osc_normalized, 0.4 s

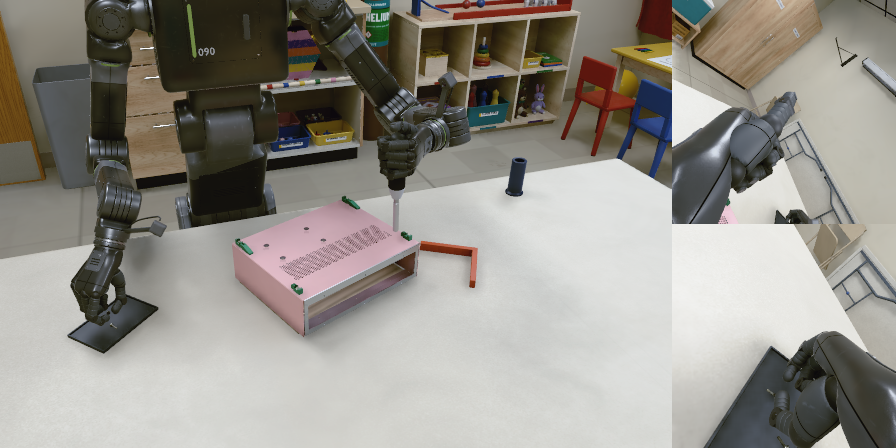R 395 -316 27, 6 3 -100, 76 -65 3, 4, tips 17 33 106, 18 61 107, 7 43 74, -10 41 66, -21 39 60. L 469 173 355, -19 -98 2, -98 19 0, 0, tips 66 -95 80, 22 -41 76, 5 -33 69, -11 -31 67, -29 -46 76. Base. Camera 1390 -193 792, -81 27 -52, 32 95 0

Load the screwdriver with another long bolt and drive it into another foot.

[0.000, -0.001, -0.145, 0.000, 0.001, -0.004, 0.93, 0.000, 0.000, 0.000, 0.000, 0.000, 0.000, 0.000, 0.000, 0.000, 0.000, 0.000, 0.000, 0.000, 0.000, 0.000, 0.002, -0.001, 0.003, 0.000, 0.000, 0.000, 1.00, 0.000, 0.000, 0.000, 0.000, 0.000, 0.000, 0.000, 0.000, 0.000, 0.000, 0.000, 0.000, 0.000, 0.000, 0.000, 0.000, 0.000, 0.000]
